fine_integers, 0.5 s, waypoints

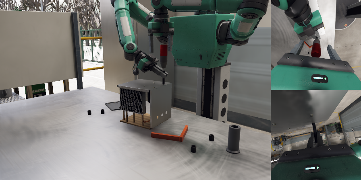R 498 111 234, -27 82 -50, -96 -26 9, 10. L 505 98 352, -1 -1 -100, -94 33 0, 86. Camera 1343 864 438, -64 -73 -24, -75 67 -3
49758,11127,23351,-18232,14620,11257,968,50491,9784,35244,18100,-25570,20,8610

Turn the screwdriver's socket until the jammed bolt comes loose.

49668,11084,23153,-21009,11991,12615,0,50475,9782,35253,18102,-25575,26,8610
